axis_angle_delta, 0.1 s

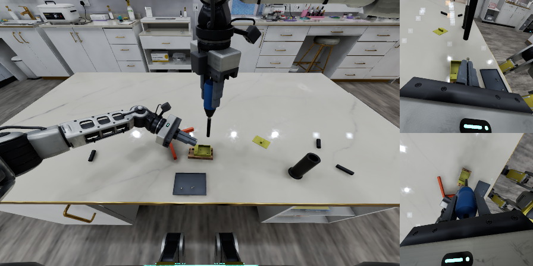R 422 -28 1037, 0 0 -100, -85 -53 0, 37. L 423 23 851, -24 -90 -37, -97 26 0, 2. Base. Head 0 48. Camera 119 0 1236, 67 0 -74, 0 -100 0

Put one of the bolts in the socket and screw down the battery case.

right position: 0.0 0.0 0.1; rotation: -0.02 0.06 -1.00 0.2; gripper: 2.7
left position: 0.4 -1.6 0.1; rotation: -0.75 0.19 0.63 8.0; gripper: 0.0
base: 0.0 0.0 0.0
head: 0.0 -0.1
